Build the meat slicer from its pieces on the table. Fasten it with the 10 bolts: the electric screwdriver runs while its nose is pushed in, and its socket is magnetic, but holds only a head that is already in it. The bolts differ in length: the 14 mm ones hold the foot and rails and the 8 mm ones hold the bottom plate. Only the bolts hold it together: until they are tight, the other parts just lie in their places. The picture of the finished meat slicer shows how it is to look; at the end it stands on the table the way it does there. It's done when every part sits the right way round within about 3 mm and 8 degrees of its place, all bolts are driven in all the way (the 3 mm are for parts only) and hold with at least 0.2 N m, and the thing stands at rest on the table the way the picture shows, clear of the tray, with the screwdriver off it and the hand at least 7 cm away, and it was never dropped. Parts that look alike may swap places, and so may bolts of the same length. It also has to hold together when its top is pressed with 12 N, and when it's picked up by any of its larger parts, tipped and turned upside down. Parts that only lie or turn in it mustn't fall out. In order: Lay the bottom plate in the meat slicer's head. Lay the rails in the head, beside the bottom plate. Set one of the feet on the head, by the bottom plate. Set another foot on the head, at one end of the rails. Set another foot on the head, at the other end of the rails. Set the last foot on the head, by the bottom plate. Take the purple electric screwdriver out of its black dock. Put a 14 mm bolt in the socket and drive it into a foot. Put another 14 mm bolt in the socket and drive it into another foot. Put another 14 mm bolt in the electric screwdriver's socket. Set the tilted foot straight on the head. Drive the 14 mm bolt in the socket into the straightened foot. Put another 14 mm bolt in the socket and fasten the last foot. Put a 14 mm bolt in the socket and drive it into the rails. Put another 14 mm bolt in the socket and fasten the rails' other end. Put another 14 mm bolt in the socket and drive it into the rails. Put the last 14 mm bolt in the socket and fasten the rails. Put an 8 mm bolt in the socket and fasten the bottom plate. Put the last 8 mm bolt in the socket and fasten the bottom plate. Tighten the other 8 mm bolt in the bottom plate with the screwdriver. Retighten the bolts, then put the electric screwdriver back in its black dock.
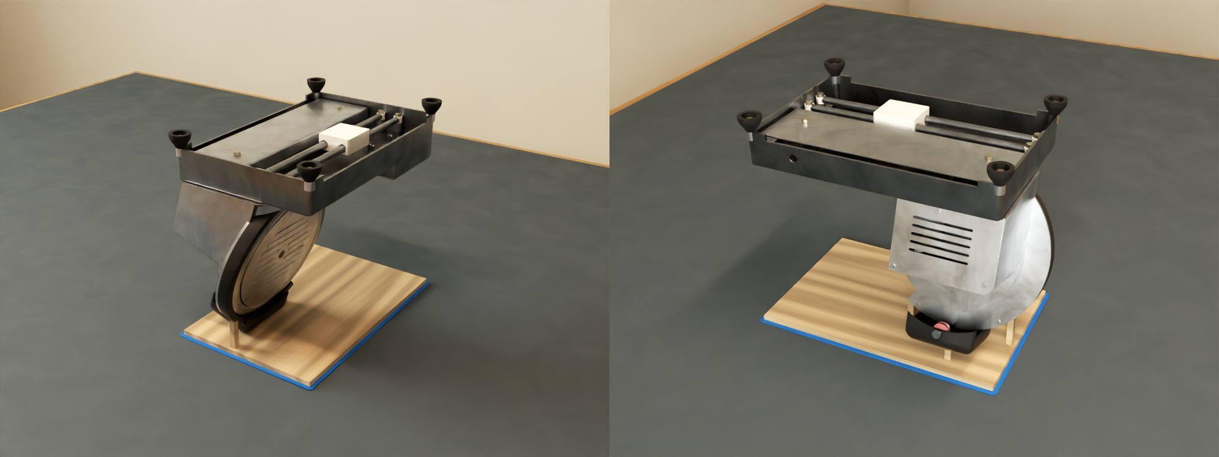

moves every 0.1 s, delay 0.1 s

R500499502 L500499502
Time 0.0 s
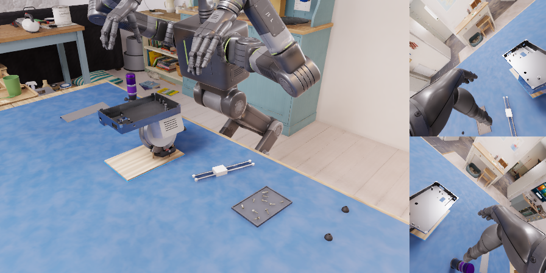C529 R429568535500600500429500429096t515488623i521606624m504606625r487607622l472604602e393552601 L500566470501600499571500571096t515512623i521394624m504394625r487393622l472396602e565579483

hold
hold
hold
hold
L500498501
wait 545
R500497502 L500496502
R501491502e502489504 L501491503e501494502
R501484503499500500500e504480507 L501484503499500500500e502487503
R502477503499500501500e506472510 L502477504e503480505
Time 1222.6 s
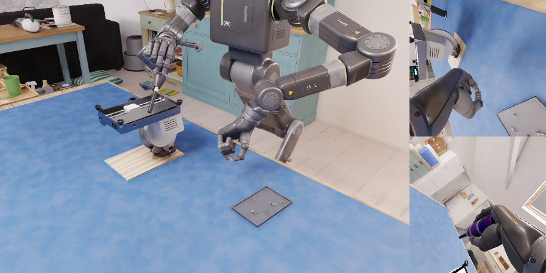C529 R468576476482566427520430431028t517527624i524570625m506570625r490543556l478542551e442594592 L517634455484580442571468437000t518459606i519446607m506456567r490458559l479459554e611561473

R529506496515481499500 L483491528483496516500e509526514
R531504498520482498500 L485491530483496518500e511538522
R535501502526485498500 L488491532483496519500e514546531
R539496508530487499500 L490490535483496521500
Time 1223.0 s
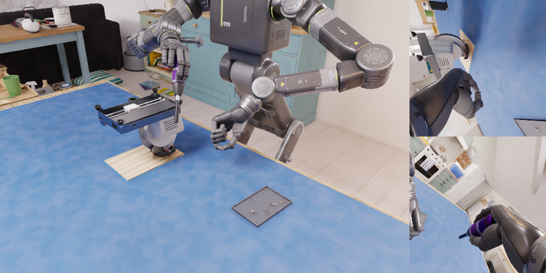C529 R481580475500581441537445425028t517527624i523570625m506570625r490543556l478542551e434581586 L510631465472560425581472448000t518459606i519446607m506456567r490458559l479459554e614570478

R542492516532492500500 L494489537484496522500
R542491521532497501500 L496488539486497523500
R538493522528500502500 L497488536488498521500
R530497519522501502500 L498490531490498517500
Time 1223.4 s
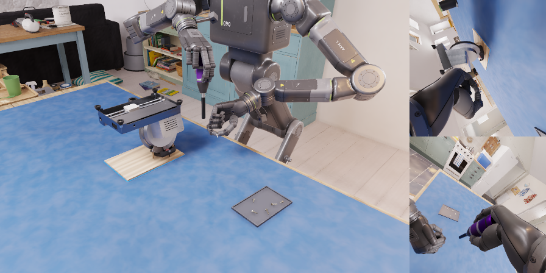C529 R498579482504598480544481413028t517527624i523570625m506570625r490543556l478542551e436563571 L507626480462534414589489456000t518459606i519447607m506456567r490458559l479459554e620588494

R518505513515502501500 L499493523493499512500
R509512507508502501500 L499496516495499508500
R503516503504501500500 L499498507
R501516501501500500500 L499499503
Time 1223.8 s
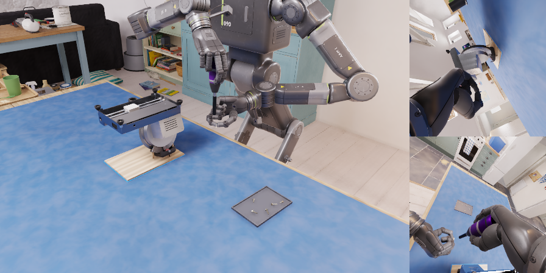C529 R505582487502600499543498410028t516527624i523570625m506570625r490543556l478542551e442558563 L507623488459521411591500458000t518459606i519447607m506456567r490458559l479459554e623597509

R500511500
R499507501
R499502501
hold
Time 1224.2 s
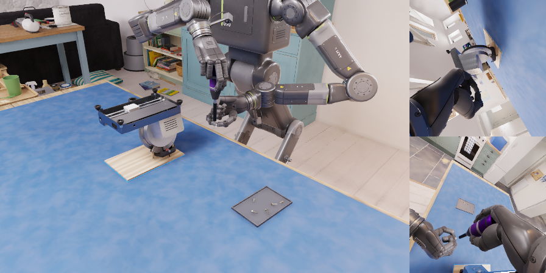C529 R505587487502600500543499410028t516527624i523570625m506570625r490543556l478542551e442561564 L506623488459520411591500458000t518459606i519447607m506456567r490458559l479459554e624598511

hold
hold
hold
Rt503532487
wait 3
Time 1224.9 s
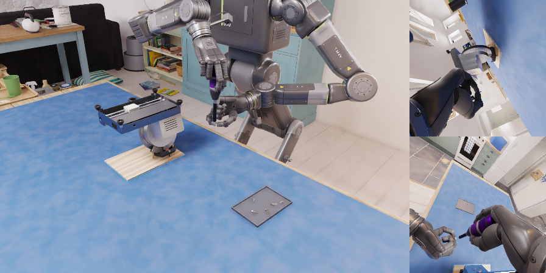C529 R505587487502600499543499410028t517527624i524570625m506570625r490543556l478542551e442561564 L506623488459520411591500458000t518459606i519447607m506456567r490458559l479459554e624598511

Ri498484495
hold
hold
hold
Rm500485495
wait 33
R500499503500505499500
R501499505500512499500
R502500507500516499500
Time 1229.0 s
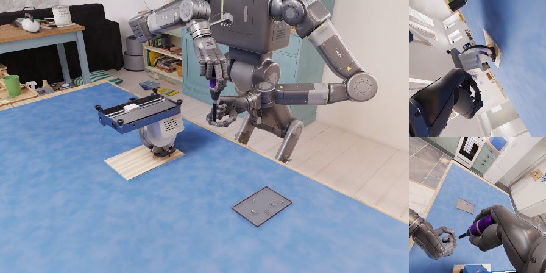C529 R505587487502600499541499409028t517527624i524570625m506570625r490543556l478542551e442561564 L506623488459520411591500458000t518459606i519447607m506456567r490458559l479459554e624598511

R503501507500518500500
R502502506500518500500
R501501504500518500500
R500500502500518500500
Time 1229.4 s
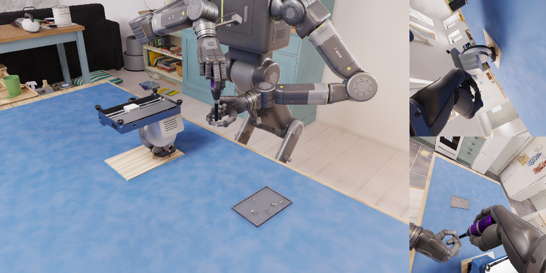C529 R506588489502600499519499402028t517527624i524570625m506570625r490543556l478542551e443562564 L506623488459520411591500458000t518459606i519447607m506456567r490458559l479459554e624598511

R500499501500518500500
R500499502500513500500
R500499503
R499499502
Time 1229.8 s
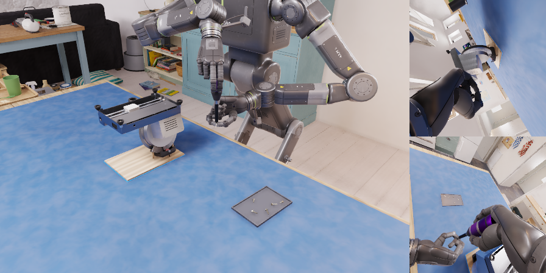C529 R506589490502600499495499400028t517527624i524570625m506570625r490543556l478542551e446563562 L507623488459520411591500458000t518459606i519447607m506456567r490458559l479459554e624598511

R498499501
R498499500
R499499499
R500499499500498500500
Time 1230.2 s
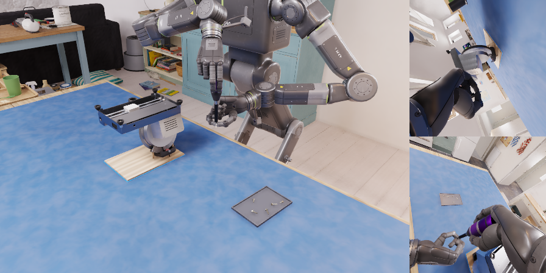C529 R506589490502600499494499400028t517527624i524570625m506570625r490543556l478542551e446563562 L506623488459520411591500458000t518459606i519447607m506456567r490458559l479459554e624598511

R501499499500495500500
R501499500499499500500
R501499501499507500500
R501499503500504500500
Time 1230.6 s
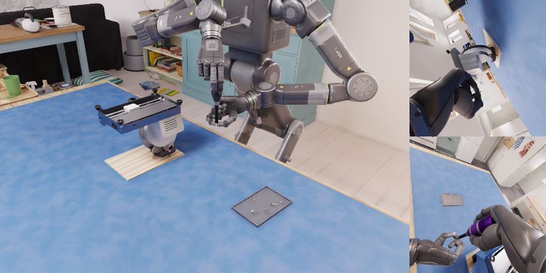C529 R506589489502600499497499400028t517527624i524570625m506570625r490543556l478542551e446563562 L506623488459520411591500458000t518459606i519447607m506456567r490458559l479459554e624598511

R501499503500494500500m500484494
R498499503500486500500
R497499503500484500500
R496499501500485500500
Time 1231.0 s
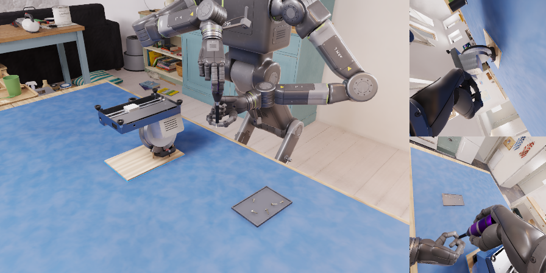C529 R507590490502600499502499400028t517527624i524570625m506570625r490543556l478542551e445564562 L507623488459520411591500458000t518459606i519447607m506456567r490458559l479459554e624598511

R497499499500487500500
R498499499500497500500
R499498499500509500500
R501498500500517500500
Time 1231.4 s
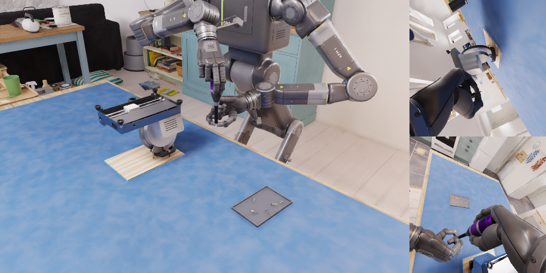C529 R506590490502600499517499401028t517527624i524570625m506570625r490543556l478542551e443564564 L506623488459520411591500458000t518459606i519447607m506456567r490458559l479459554e624598511

R502499500500520500500
R502499501499520500500 Lt500498499
R501498502499520500500
R499498502500519500500
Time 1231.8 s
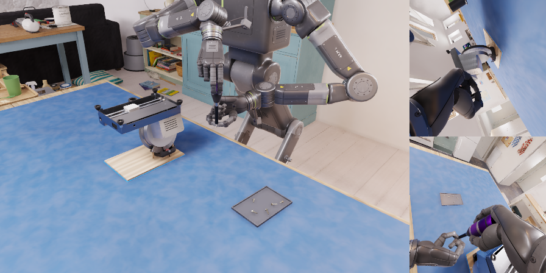C529 R507590489502600499492499400028t517527624i524570625m506570625r490543556l478542551e447564561 L507623488459520411591500458000t518460606i519447607m506456567r490458559l479459554e624598511

R498498501500517500500
R499499500500506500500
R500499500500492500500
R500499501500483500500
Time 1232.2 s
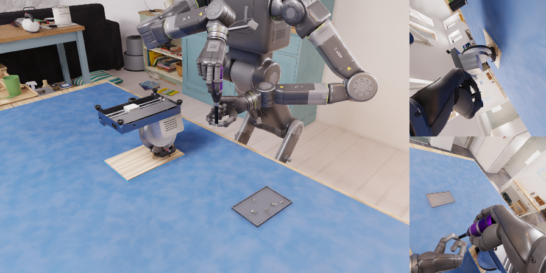C529 R507590489502600498472499404028t517527624i524570625m506570625r490543556l478542551e450564559 L507623488459520411591500458000t518460606i519447607m506456567r490458559l479459554e624598511

R499499502500480500500t503532488
R499499502500479500500
R499499502500479499500
R499499502500482499500
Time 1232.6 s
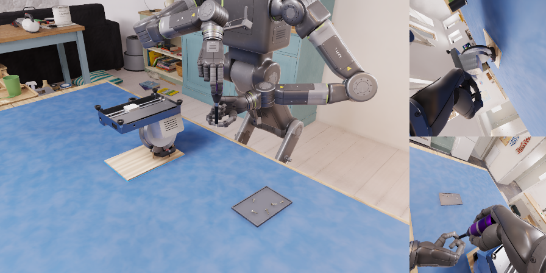C529 R507590490502600499497499400028t517527624i524570625m506570625r490543556l478542551e446565562 L506623488459520411591500458000t518460606i519447607m506456567r490458559l479459554e624598511

R498499501500486499500m500485494
R499499500500496500500
R499499500500510500500
R500499501500513500500
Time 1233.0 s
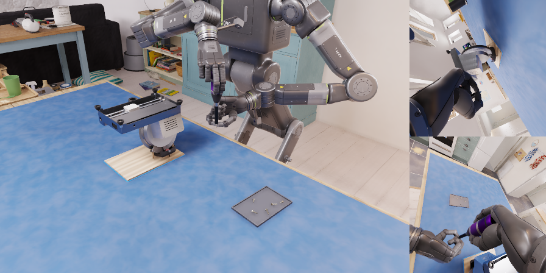C529 R506590490502600499515499401028t518527624i524570625m506570625r490543556l478542551e444565564 L506623488459520411591500458000t518459606i519447607m506456567r490458559l479459554e624598511

R500499501500508500500
hold
hold
hold
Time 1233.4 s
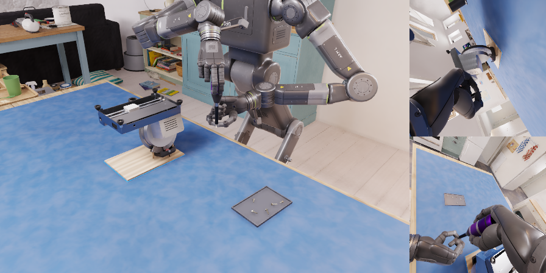C529 R506591489502600499503499400028t518527624i524570625m506570625r490543556l478542551e445565563 L507623488459520411591500458000t518459606i519447607m506456567r490458559l479459554e624598511

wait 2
Rt502532487e536557503
hold
R499501502500501499500
hold
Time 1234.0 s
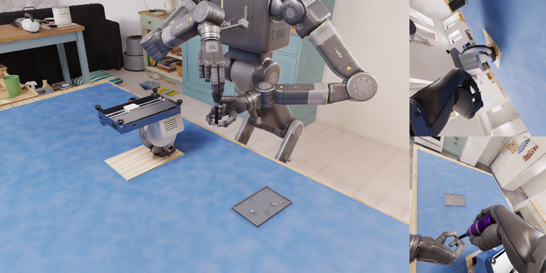C529 R507591490503600499504499400028t518527624i524570625m506570625r490543556l478542551e454578564 L506623488459520411591500458000t518459606i519447607m506456567r490458559l479459554e624598511

hold
hold
Rt501532487 L499501500
L499502500
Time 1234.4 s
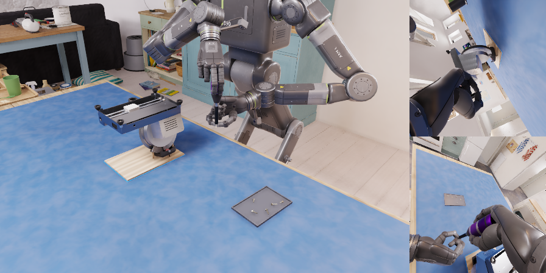C529 R506591490503600499503498400028t518527624i524570625m506570625r490543556l478542551e454579564 L506623488459520411591499458000t518460606i519446607m506456567r490458559l479459554e624598511

R500498501 L499504501
L500505501
L500506502
L500506502
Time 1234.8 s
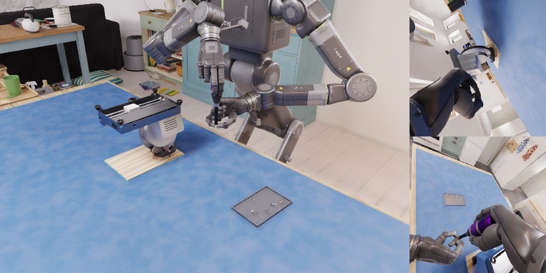C529 R506591490502600499503499400028t517527624i524570625m506570625r490543556l478542551e454580564 L506624488459520411591500458000t518459606i519446607m506456567r490458559l479459554e623598512

L500506503
L501504504
L501503505i500501500
Li500501500
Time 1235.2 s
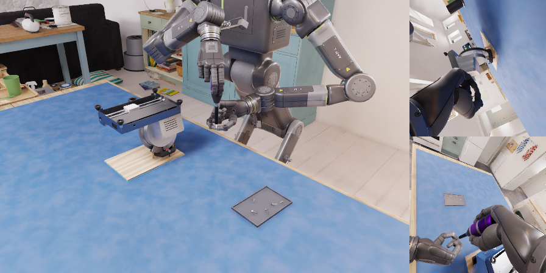C529 R506591490502600499503499400028t517527624i524570625m506570625r490543556l478542551e454579564 L507627489459520411591500458000t518459605i519447607m506456567r490458559l479459554e624599513

L499499500
hold
hold
hold
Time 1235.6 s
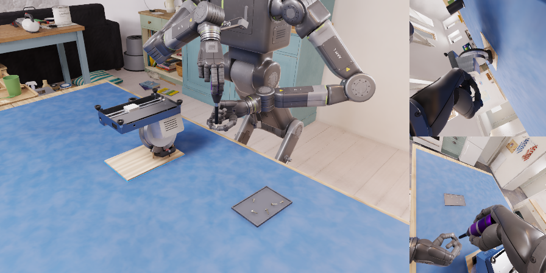C529 R507591490502600499503498400028t517527624i524570625m506570625r490543556l478542551e454579564 L507627489459520411591500458000t518459605i519447607m506456567r490458559l479459554e624599514

hold
hold
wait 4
L499498500
hold
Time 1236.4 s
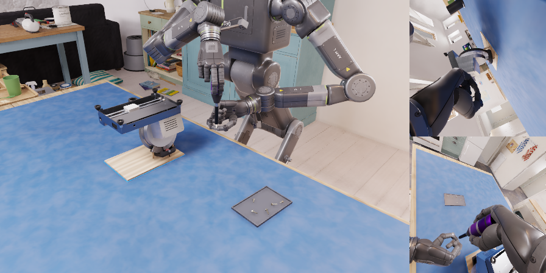C529 R507591490502600499503498400028t517527624i524570625m506570625r490543556l478542551e454579564 L507627489459520411591500458000t518459605i519447607m506456567r490458559l479459554e624599514

L500499501
L501501503
L501501503
hold
